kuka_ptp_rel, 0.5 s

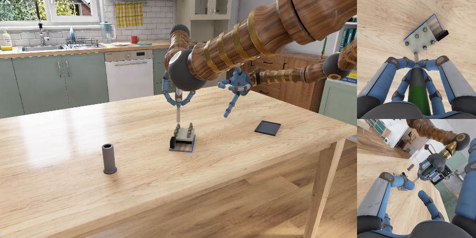R joints 54 50 -74 51 138 -94 -14, 714 -283 193, 0 100 0, 100 0 0, 19, tips 0 -19 162, 146 0 157, 0 20 163, -146 0 158. L joints 3 59 -55 64 45 -103 1, 788 -38 160, -1 2 -100, -71 70 2, 18, tips 0 20 176, 18 0 176, -1 -18 175, -19 1 176. Torso joints 381. Base. Camera 19 726 524, 66 -65 -38, -70 -71 0

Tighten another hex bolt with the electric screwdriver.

R: PTP_REL {A1 -0.20, A2 0.05, A3 0.06, A4 -0.43, A5 0.07, A6 -0.18, A7 -0.18}
R: GRIP(19.7)
L: PTP_REL {A1 5.35, A2 -3.74, A3 -0.78, A4 9.12, A5 -0.98, A6 -3.71, A7 1.05}
L: GRIP(2.5)
